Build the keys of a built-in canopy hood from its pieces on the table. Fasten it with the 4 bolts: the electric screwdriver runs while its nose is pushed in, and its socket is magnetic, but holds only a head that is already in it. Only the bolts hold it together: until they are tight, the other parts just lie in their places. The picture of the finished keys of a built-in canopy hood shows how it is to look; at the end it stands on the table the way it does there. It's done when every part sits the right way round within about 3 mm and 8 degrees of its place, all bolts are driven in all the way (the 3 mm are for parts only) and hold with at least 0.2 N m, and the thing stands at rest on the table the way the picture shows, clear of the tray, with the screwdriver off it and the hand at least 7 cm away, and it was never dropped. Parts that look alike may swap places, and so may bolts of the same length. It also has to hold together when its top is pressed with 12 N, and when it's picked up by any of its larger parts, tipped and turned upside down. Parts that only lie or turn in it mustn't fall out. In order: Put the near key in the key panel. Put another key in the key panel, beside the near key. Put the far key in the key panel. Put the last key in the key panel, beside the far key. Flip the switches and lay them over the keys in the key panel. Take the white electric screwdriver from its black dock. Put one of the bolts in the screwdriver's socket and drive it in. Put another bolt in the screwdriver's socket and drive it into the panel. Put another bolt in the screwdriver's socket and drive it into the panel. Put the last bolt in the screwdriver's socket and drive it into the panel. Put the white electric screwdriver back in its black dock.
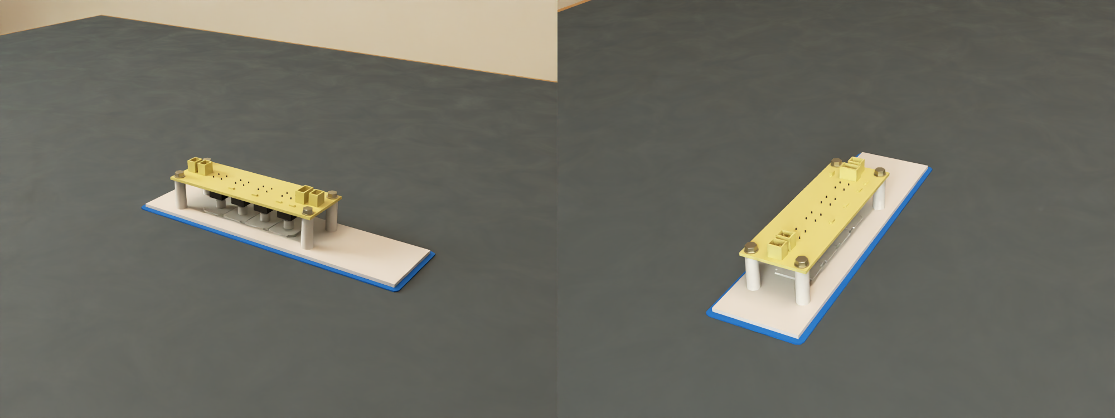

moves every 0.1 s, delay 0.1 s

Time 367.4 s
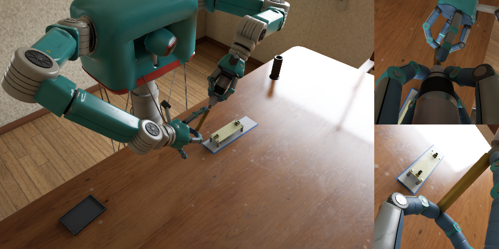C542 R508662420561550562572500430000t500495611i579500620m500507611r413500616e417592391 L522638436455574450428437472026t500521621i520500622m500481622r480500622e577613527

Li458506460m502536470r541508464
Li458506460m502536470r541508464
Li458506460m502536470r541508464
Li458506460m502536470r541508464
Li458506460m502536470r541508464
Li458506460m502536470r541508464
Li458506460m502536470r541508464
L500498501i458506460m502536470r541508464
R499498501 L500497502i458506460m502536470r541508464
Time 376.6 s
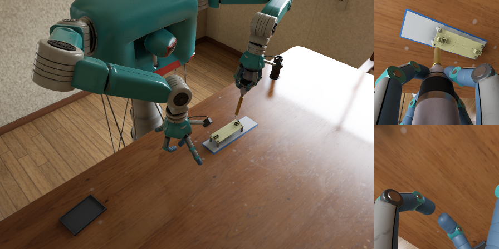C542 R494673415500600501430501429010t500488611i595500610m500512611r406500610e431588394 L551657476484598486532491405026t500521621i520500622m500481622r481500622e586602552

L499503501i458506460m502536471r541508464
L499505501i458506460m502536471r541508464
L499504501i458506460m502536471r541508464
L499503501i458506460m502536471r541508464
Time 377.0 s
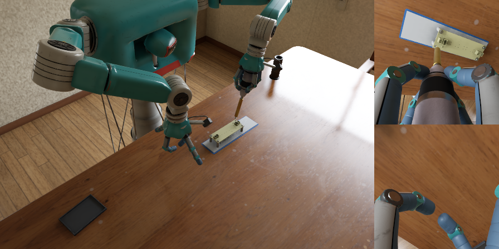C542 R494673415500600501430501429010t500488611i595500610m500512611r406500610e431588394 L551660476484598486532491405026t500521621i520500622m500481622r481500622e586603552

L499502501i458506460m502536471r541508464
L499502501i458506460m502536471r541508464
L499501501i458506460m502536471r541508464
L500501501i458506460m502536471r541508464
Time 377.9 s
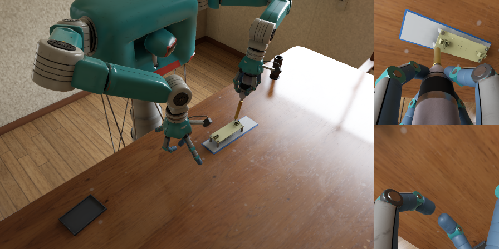C542 R494673415500600501430501429010t500488611i595500610m500512611r406500610e431588394 L551662477484598486532491406026t500521621i520500622m500481622r481500622e586605551

L501499502i458506460m502535471r541508464
Li458506460m503535471r541508464
L501497502i458506460m503535471r541508464
L498496499503500497500i458506460m503535471r541508464
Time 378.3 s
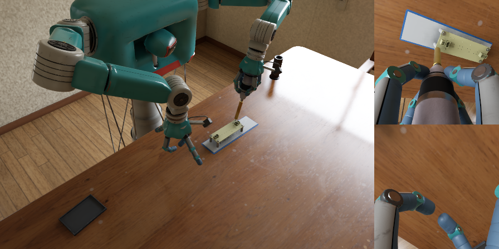C542 R494673415500600501430501429010t500488611i595500610m500512611r406500610e431588394 L551663477484598486532491405026t500521621i520500622m500481622r481500622e586605552

L494496495506500494500i458506460m503535471r541508464
L491496492507500492500i458506460m502535471r541508464
L490496491508500492500i458506460m502535471r541508464
L490497492508500492500i458506460m502535471r541508464
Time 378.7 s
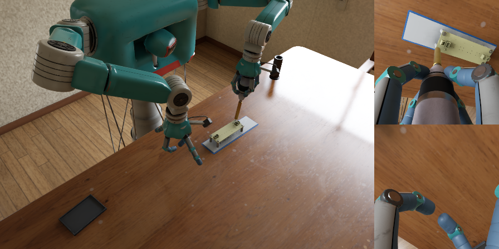C542 R494673415500600501430501429010t500488611i595500610m500512611r406500610e431588394 L549662475491599493531496405026t500521621i520500622m500481622r481500622e584603545

L490498492507500493500i458506460m502535471r541508464
L492498495504500495500i458506460m503535471r541508464
L496498498i458506460m503535471r541508464
Li458506460m503535471r541508464
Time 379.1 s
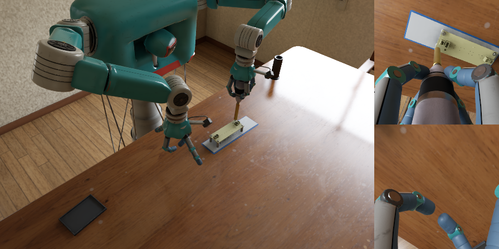C542 R494673414500600501430501429010t500488611i595500610m500512611r406500610e431588394 L546662472499600502531502405026t500521621i520500622m500481622r481500622e580601535

Li458506460m503535471r541508464
Li458506460m503535471r541508464
Li458506460m503535471r541508464
Li458506460m503535471r541508464
L499498501i458506460m503535471r541508464
L499499501i458506460m503535471r541508464
L500500501i458506460m503535471r541508464
L501500502i458506460m503535471r541508464
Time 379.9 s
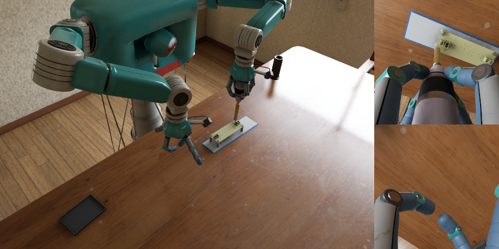C542 R494673415500600501430501429010t500488611i595500610m500512611r406500610e431588394 L546663472500600502531502405026t500521621i520500622m500481622r481500622e580601534

L500499502i458506459m503535471r541508464
L498498502i458506460m503535471r541508464
L497498501i458506459m503535471r541508464
L497498500i458506459m503535471r541508464
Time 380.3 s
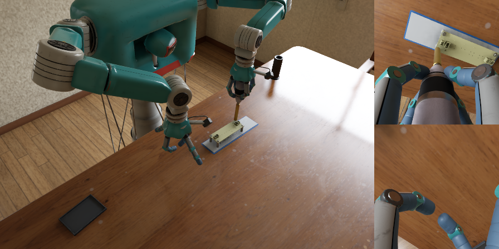C542 R494673415500600501430501429010t500488611i595500610m500512611r406500610e431588394 L546663472499600501531501405026t500521621i520500622m500481622r481500622e580602535

L497498498i458506459m503535471r541508464
L499498498i458506459m503535471r541508464
L501498499i458506459m503535471r540508464
L502498500i458506460m503535471r541508464
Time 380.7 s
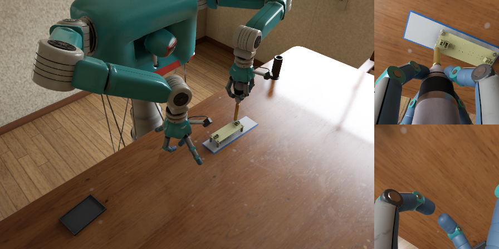C542 R494673415500600501430501429010t500488611i595500610m500512611r406500610e431588394 L546663471500600502531502405026t500521621i520500622m500481622r481500622e580602534

L502499502i458506460m503535471r541508464
L500498503i458506459m503535471r541508464
L499499503i458506460m503535471r541508464
L498499501i458506459m503535471r541508464
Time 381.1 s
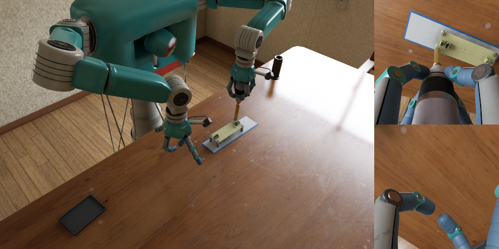C542 R494673415500600501430501429010t500488611i595500610m500512611r406500610e431588394 L546663472499600502531502405026t500521621i520500622m500481622r481500622e580602535

L498500500i458506459m503535471r541508464
L498501500i458506459m503535471r541508464
L499502500i458506459m503535471r541508464
Li458506459m503535471r541508464
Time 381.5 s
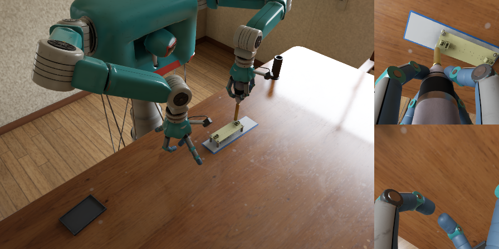C542 R494673415500600501430501429010t500488611i595500610m500512611r406500610e431588394 L546663472500600501531501405026t500521621i520500622m500481622r481500622e580602534

L499502501i458506459m503535471r541508464
Li458506460m503535471r541508464
Li458506459m503535471r541508464
L499502500i458506459m503535471r541508464
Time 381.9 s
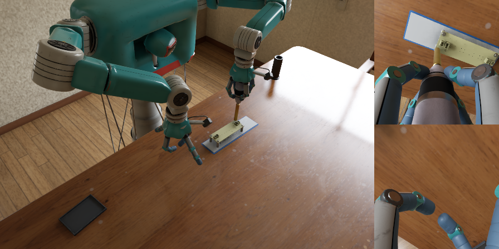C542 R494673415500600501430501429010t500488611i595500610m500512611r406500610e431588394 L546664472500600502531502405026t500521621i520500622m500481622r481500622e580602534

Li458506459m503535471r541508464
L499502501i458506459m503535471r541508464
Li458506459m503535471r541508464
L499502501i458506459m503535471r541508464
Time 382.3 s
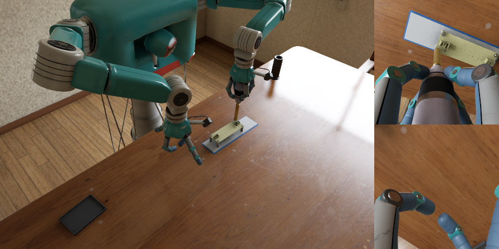C542 R494673415500600501430501429010t500488611i595500610m500512611r406500610e431588394 L546664472500600502531502405026t500521621i520500622m500481622r481500622e580602534

Li458506459m503535471r541508464
Li458506459m503535471r541508464
L500502500i458506459m503535471r541508464
Li458506459m503535471r541508464
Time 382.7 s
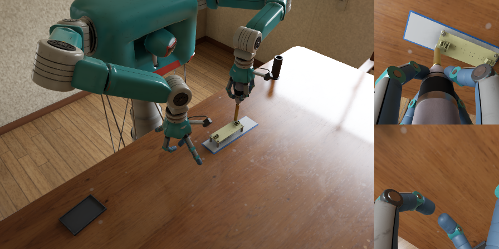C542 R494673415500600501430501429010t500488611i595500610m500512611r406500610e431588394 L546664472500600502531502405026t500521621i520500622m500481622r481500622e580602534

L499503501i458506459m503535471r541508464
Li458506459m503535471r541508464
Li458506459m503535471r541508464
Li458506459m503535471r541508464
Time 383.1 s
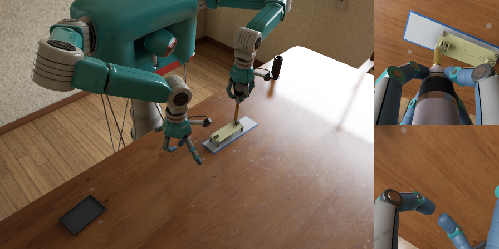C542 R494673415500600501430501429010t500488611i595500610m500512611r406500610e431588394 L546664472500600502531502405026t500521621i520500622m500481622r481500622e580603534

L500503501i458506459m503535471r541508464
Li458506459m503535471r541508464
Li458506459m503535471r541508464
L499503500i458506459m503535471r541508464
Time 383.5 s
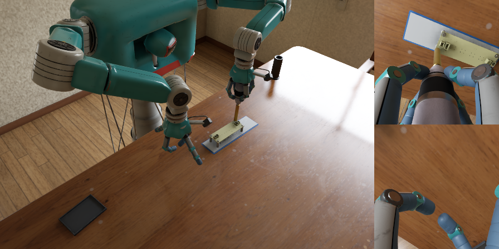C542 R494673415500600501430501429010t500488611i595500610m500512611r406500610e431588394 L546665472500600502531502405026t500521621i520500622m500481622r481500622e580603534

Li458506459m503535471r541508464
Li458506459m503535471r541508464
Li458506459m503535471r541508464
Li458506459m503535471r541508464
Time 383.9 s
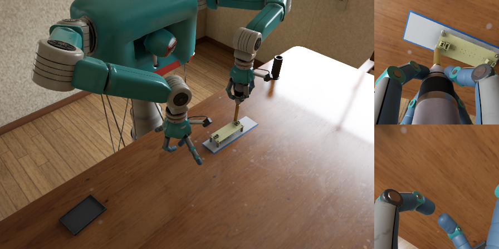C542 R494673415500600501430501429010t500488611i595500610m500512611r406500610e431588394 L546665472500600502531502405026t500521621i520500622m500481622r481500622e580603534

Li458506459m503535471r541508464
Li458506459m503535471r541508464
Li458506459m503535471r541508464
Li458506459m503535471r541508464
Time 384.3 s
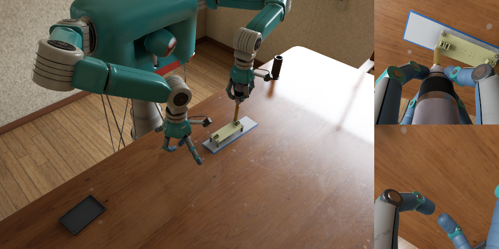C542 R494673415500600501430501429010t500488611i595500610m500512611r406500610e431588394 L546665472500600502532502405026t500521621i520500622m500481622r481500622e580603534

Li458506459m503535471r541508464
Li458506459m503535471r541508464
Li458506459m503535471r541508464
L500501501i458506459m503535471r541508464
L502498503498500502500i458506459m503535471r541508464
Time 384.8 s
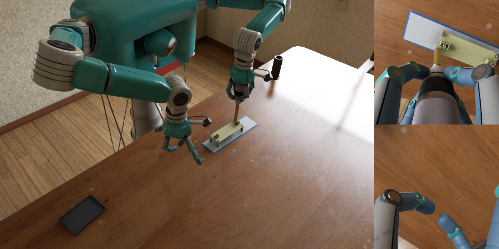C542 R494673415500600501430501429010t500488611i595500610m500512611r406500610e431588394 L546665472500600502531502405026t500521621i520500622m500481622r481500622e580603534

L504497505496500505500i458506459m503535471r541508464
L508499509492500508500i458506459m503535471r541508464
L511501512489500511500i458506459m503535471r541508464
L512502514488500512500i458506459m503535471r541508464e513509543
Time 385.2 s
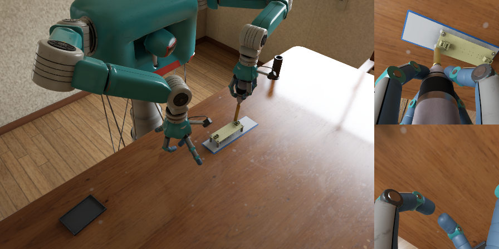C542 R494673415500600501430501429010t500488611i595500610m500512611r406500610e431588394 L548664474492599494531496405026t500521621i520500622m500481622r481500622e583604541

L513503514488500512500i458506459m503535471r541508464
L513505514488500513500i458506460m503535472r541508464
L513506514487500513500i458506460m503535472r541508464
L512506514487500513500i458506460m503535472r541508464
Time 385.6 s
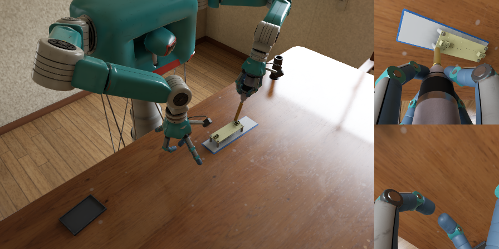C542 R494673415500600501430501429010t500488611i595500610m500512611r406500610e432587394 L553666479475594477533486407026t500521621i520500622m500481622r481500622e587608558

L510506512488500512500i458506460m503535472r541508464
L508504510491500509500i458506459m503535471r541508464
L506501508493500507500i458506459m503535471r541508464
L505497506496500504500i458506459m503535471r541508464
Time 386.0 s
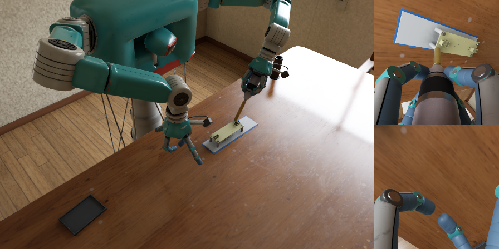C542 R494673415500600501430501429010t500488611i595500610m500512611r406500610e432588394 L557668483462585463536477410026t500521621i520500622m500481622r481500622e587613573

L504492505498500502500i458506459m503535471r541508464
L504487505i458506460m503535472r541508464
L504485505i458506460m503535472r541508464
L504486505i458506459m503535471r541508464
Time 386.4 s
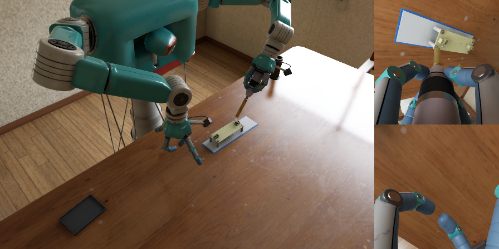C542 R494673415500600501430501429010t500488611i595500610m500512611r406500610e432587394 L559665485460583461537475410026t500521621i520500622m500481622r481500622e587613578

L503489505i458506459m503535471r541508464
Li458506459m503535471r541508464
L500496501i458506460m503535472r541508464
Li458506460m503535472r541508464
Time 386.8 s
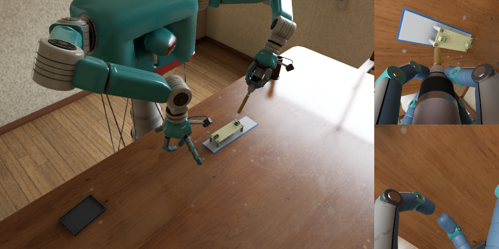C542 R494673415500600501430501429010t500488611i595500610m500512611r406500610e432587394 L561663487460583461537475410026t500521621i520500622m500481622r481500622e586612580

Li458506460m503535472r541508464
Li458506459m503535471r541508464
Li458506459m503535471r541508464
Li458506460m503535472r541508464
Li458506460m503535472r541508464
Li458506460m503535472r541508464
Li458506460m503535472r541508464
Li458506460m503535472r541508464
Li458506460m503535472r541508464
Li458506460m503535472r541508464
Li458506460m503535472r541508464
Li458506460m503535472r541508464
Li458506460m503535472r541508464
Li458506460m503535472r541508464
Li458506460m503535472r541508464
Li458506460m503535472r541508464
Li458506460m503535472r541508464
Li458506460m503535472r541508464
Li458506460m503535472r541508464
Li458506460m503535472r541508464
Li458506460m503535472r541508464
Li458506460m503535472r541508464
Li458506460m503535472r541508464
Li458506460m503535472r541508464
Li458506460m503535472r541508464
Li458506460m503535472r541508464
Li458506460m503535472r541508464
Li458506460m503535472r541508464
Li458506460m503535472r541508464
Li458506460m503535472r541508464
Li458506460m503535472r541508464
Li458506460m503535472r541508464
Li458506460m503535472r541508464
Li458506460m503535472r541508464
Li458506460m503535472r541508464
Li458506460m503535472r541508464
Li458506460m503535472r541508464
Li458506460m503535472r541508464
Li458506460m503535472r541508464
Li458506460m503535472r541508464
Li458506460m503535472r541508464
L500496501i458506460m503535472r541508464
L502492504i458506460m503535472r541508464
L504487508501500499500i458506460m503535472r541508464
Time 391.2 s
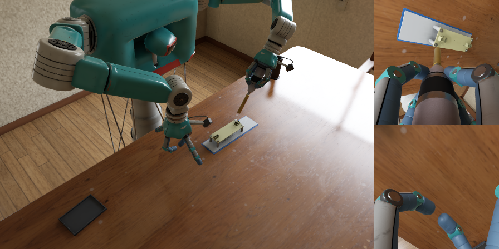C542 R494673415500600501430501429010t500488611i595500610m500512611r406500610e432587394 L561662487460583461537475410026t500521621i520500622m500481622r481500622e586611580

L507481515503500497500i458506460m503535472r541508464
L511475522505501495500i458506460m503535472r541508464
L516471530507500493500i458506460m503535472r541508464
L519470535508500492500i458506460m503535472r541508464
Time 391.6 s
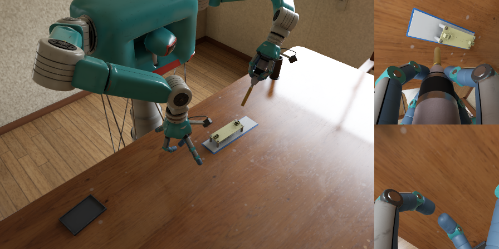C542 R494673415500600501430501429010t500488611i595500610m500512611r406500610e432587394 L564656493463586464535477409026t500521621i520500622m500481622r481500622e585606584

L522472539509500491500i458506460m503535472r541508464
L523475541510500490500i458506460m503535472r541508464
L523478542510500490500i458506460m503535472r541508464
L523482542510500490500i458506460m503535472r541508464
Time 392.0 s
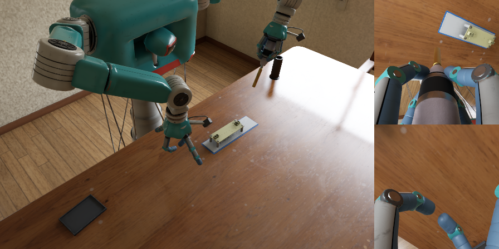C542 R494673415500600501430501429010t500488611i595500610m500512611r406500610e432587394 L573645509475594476533485407026t500521621i520500622m500481622r481500622e581597594

L524484543510501490500i458506460m503535472r541508464
L524486543509501491500i458506460m503535472r541508464
L524488544509500491500i458506460m503535472r541508464
L524490544509500491500i458506460m503535472r541508464
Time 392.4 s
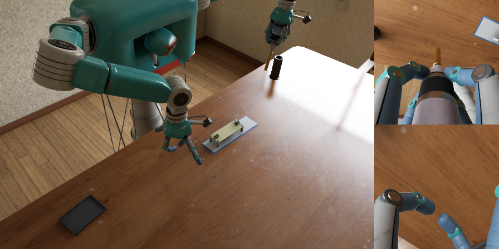C542 R494673415500600501430501429010t500488611i595500610m500512611r406500610e432587394 L584639528488599490531494405026t500521621i520500622m500481622r481500622e575591604

L525492544507500493500i458506460m503535472r541508464
L525496544505500495500i458506460m503535472r541508464
L523501541503500497500i458506460m503535472r541508464
L519506535502500498500i458506460m503535472r541508464
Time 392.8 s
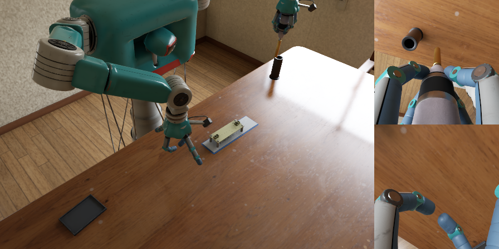C542 R494673415500600501430501429010t500488611i595500610m500512611r406500610e432587394 L594637547498600500531501405026t500521621i520500622m500481622r481500622e567587614

L514512525i458506460m503535472r541508464
L509517516t500474483i458506459m503535472r541508464
L504521508i458506459m503535472r541508464
L500523503i458506460m503535472r541508464
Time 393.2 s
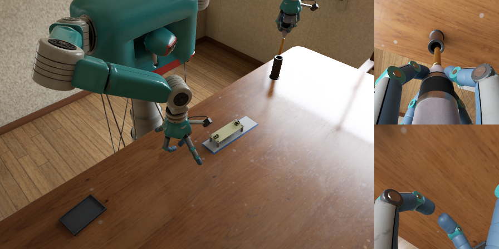C542 R494673415500600501430501429010t500488611i595500610m500512611r406500610e432587394 L601643559499600502531502405026t500521621i520500622m500481622r481500622e562585619

L499526501i458506460m503535472r541508464
L499528500i458506460m503535472r541508464
L499530500i458506460m503535472r541508464
L499529500i458506460m503535472r541508464
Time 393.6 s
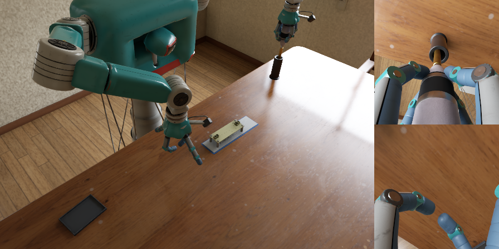C542 R494673415500600501430501429010t500488611i595500610m500512611r406500610e432587394 L601655560499600502531502405026t500521621i520500622m500481622r481500622e563587618

L498526500i458506460m503535472r541508464
L498521500i458506460m503535472r540508464
L499514500i458506460m503535472r540508464
L499509500i458506459m503535472r541508464
